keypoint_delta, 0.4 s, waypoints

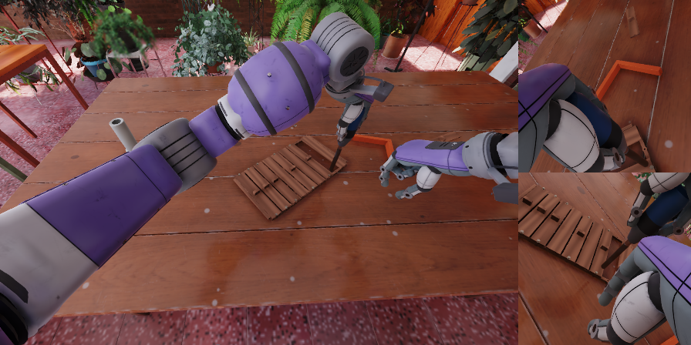R 276 341 246, 0 100 1, -53 0 85, 9, tips 15 30 124, 15 64 125, 7 44 74, -10 40 66. L 204 309 379, 0 100 -4, -74 -3 -67, 26, tips 18 -26 124, 21 -69 125, 3 -67 124, -12 -65 122. Base. Head 13 50. Camera 474, 0 77 64, 100 0 0

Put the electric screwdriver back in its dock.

R500500500497500503502500496t500501500i500499500m500500500r500500500 L470460505513500510489499492t502466486i499520494m500507498r500500500 B500500500 E499500
